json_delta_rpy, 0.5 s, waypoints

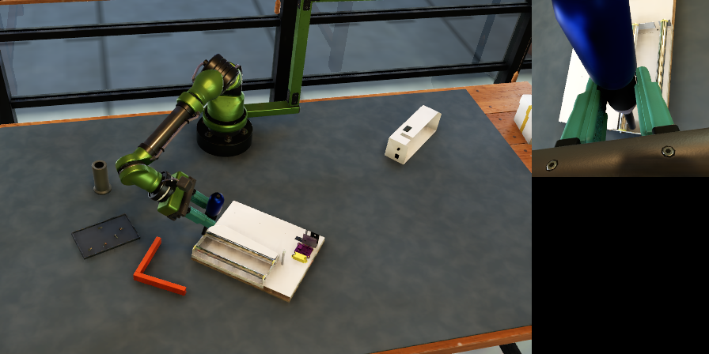R 468 -125 168, 14 76 -63, 88 -39 -27, 30. Camera 1477 -307 1243, -70 21 -68, 23 97 7

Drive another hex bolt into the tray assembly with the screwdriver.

{"arm": {"position": {"x": 55.9, "y": 196.1, "z": 18.6}, "rotation": {"roll": 8.6, "pitch": -16.7, "yaw": 9.8}, "grip": 0.21}}
